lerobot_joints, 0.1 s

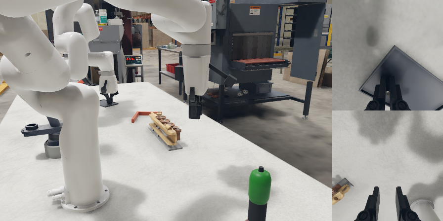R joints 39 -37 -36 145 -23 68 55, 379 -341 979, 1 0 -100, -60 -80 0, 26. L joints -31 3 -19 153 2 23 -168, 286 599 788, 0 0 -100, -89 45 0, 6. Camera 37 -1019 1201, 34 90 -29, 94 -35 -1
{"right_j1.pos": 39.4, "right_j2.pos": -37.0, "right_j3.pos": -35.7, "right_j4.pos": 145.2, "right_j5.pos": -22.5, "right_j6.pos": 67.6, "right_j7.pos": 54.9, "right_grip.pos": 29, "left_j1.pos": -30.9, "left_j2.pos": 3.2, "left_j3.pos": -18.6, "left_j4.pos": 153.5, "left_j5.pos": 2.4, "left_j6.pos": 23.4, "left_j7.pos": -168.4, "left_grip.pos": 7}

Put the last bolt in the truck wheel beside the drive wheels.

{"right_j1.pos": 38.6, "right_j2.pos": -37.5, "right_j3.pos": -36.4, "right_j4.pos": 145.0, "right_j5.pos": -23.1, "right_j6.pos": 68.0, "right_j7.pos": 53.7, "right_grip.pos": 35, "left_j1.pos": -30.9, "left_j2.pos": 2.6, "left_j3.pos": -18.7, "left_j4.pos": 153.4, "left_j5.pos": 1.8, "left_j6.pos": 24.2, "left_j7.pos": -168.0, "left_grip.pos": 6}
